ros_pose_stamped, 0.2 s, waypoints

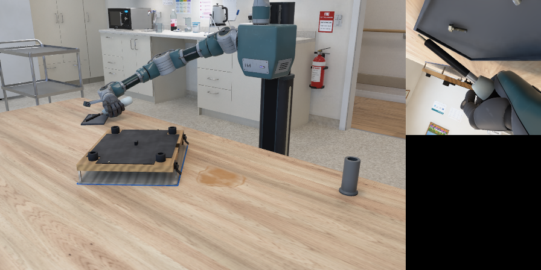R 603 -351 87, 48 71 52, 4 57 -82, 0, tips 35 64 103, 20 38 67, 5 37 67, -9 33 63, -22 32 59. Base. Camera 1442 988 472, -68 -66 -32, -69 72 -1
pose: {position: {x: 0.6026, y: -0.3506, z: 0.0872}, orientation: {x: -0.442, y: 0.209, z: -0.130, w: 0.862}}
gripper: {position: 0.0000}
thumb: {thumb_x: 0.0348, thumb_y: 0.0642, thumb_z: 0.1026}
index: {index_x: 0.0200, index_y: 0.0382, index_z: 0.0669}
middle: {middle_x: 0.0054, middle_y: 0.0367, middle_z: 0.0671}
ring: {ring_x: -0.0091, ring_y: 0.0330, ring_z: 0.0625}
little: {little_x: -0.0219, little_y: 0.0318, little_z: 0.0593}
base: {forward: 0.0000, left: 0.0000, turn_left: 0.000}

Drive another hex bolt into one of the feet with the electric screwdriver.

pose: {position: {x: 0.6024, y: -0.3504, z: 0.0940}, orientation: {x: -0.444, y: 0.211, z: -0.129, w: 0.861}}
thumb: {thumb_x: 0.0343, thumb_y: 0.0647, thumb_z: 0.1025}
index: {index_x: 0.0203, index_y: 0.0462, index_z: 0.0569}
middle: {middle_x: 0.0051, middle_y: 0.0446, middle_z: 0.0610}
ring: {ring_x: -0.0097, ring_y: 0.0419, ring_z: 0.0555}
little: {little_x: -0.0212, little_y: 0.0398, little_z: 0.0482}
base: {forward: -0.0001, left: 0.0000, turn_left: 0.000}
